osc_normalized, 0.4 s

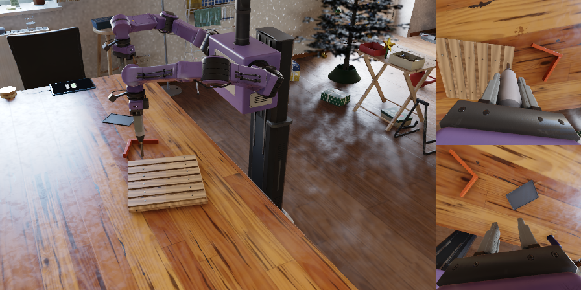R 473 -320 272, 0 0 -100, 50 -87 0, 40. L 539 73 193, 1 -1 -100, -32 -95 0, 37. Base. Camera 883 1519 987, -37 -77 -52, -90 43 0

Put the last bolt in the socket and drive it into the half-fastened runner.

[0.000, 0.000, 0.000, 0.000, 0.000, 0.000, 0.15, 0.011, 0.005, -0.038, 0.000, 0.000, 0.000, 0.42, 0.000, 0.000, 0.000]
